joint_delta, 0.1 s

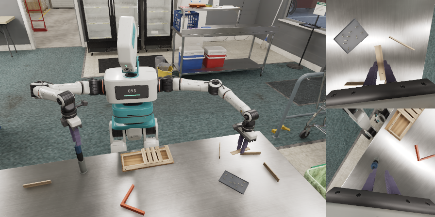R joints 117 58 -98 103 -72 102 -78, 430 -300 263, 0 0 -100, 84 55 0, 32. L joints 105 71 -119 54 -78 82 -95, 443 642 100, 0 0 -100, -97 -23 0, 23. Torso joints 311. Base. Camera 1329 -8 1035, -82 14 -55, 15 99 3

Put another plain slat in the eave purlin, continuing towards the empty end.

L532535501613461507622477 B500500500
